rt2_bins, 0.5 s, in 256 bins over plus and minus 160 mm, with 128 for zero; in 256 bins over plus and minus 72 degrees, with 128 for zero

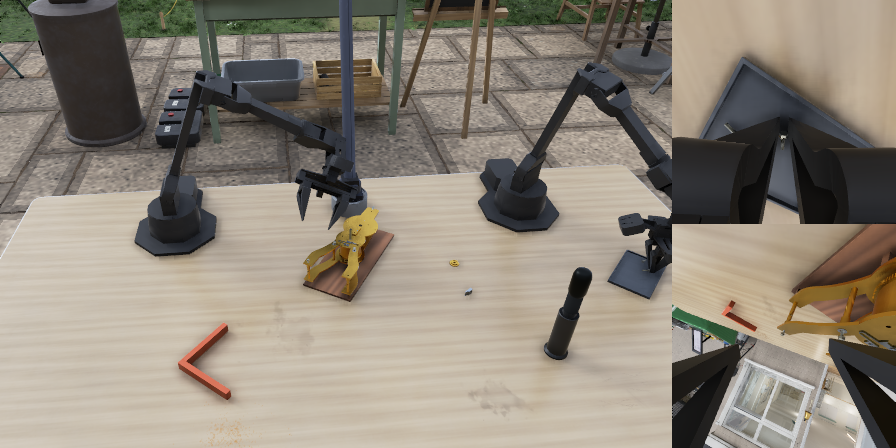R 211 -106 120, 78 -31 -55, 6 91 -41, 66. L 349 694 15, 0 -3 -100, 97 -25 0, 6. Camera 1282 -183 918, -79 9 -60, 11 99 0

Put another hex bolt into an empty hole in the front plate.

0 130 134 134 131 127 129 2 127 128 134 128 129 128 255
